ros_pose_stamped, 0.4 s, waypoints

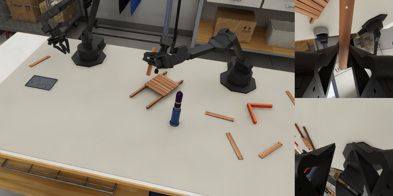R 219 -519 136, 4 52 -85, -33 -80 -50, 36. L 271 -19 203, -73 -44 -53, 30 -90 33, 20. Camera 1261 138 887, -72 -12 -69, -21 98 4
right_pose: {position: {x: 0.2192, y: -0.5193, z: 0.1356}, orientation: {x: -0.948, y: 0.168, z: 0.029, w: 0.269}}
right_gripper: {position: 0.0355}
left_pose: {position: {x: 0.2712, y: -0.0189, z: 0.2034}, orientation: {x: 0.872, y: 0.064, z: -0.433, w: 0.219}}
left_gripper: {position: 0.0195}

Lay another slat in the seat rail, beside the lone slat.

right_pose: {position: {x: 0.2141, y: -0.5959, z: 0.1137}, orientation: {x: -0.967, y: 0.180, z: 0.020, w: 0.180}}
left_pose: {position: {x: 0.2771, y: -0.0172, z: 0.1866}, orientation: {x: 0.911, y: 0.124, z: -0.377, w: 0.115}}
left_gripper: {position: 0.0151}
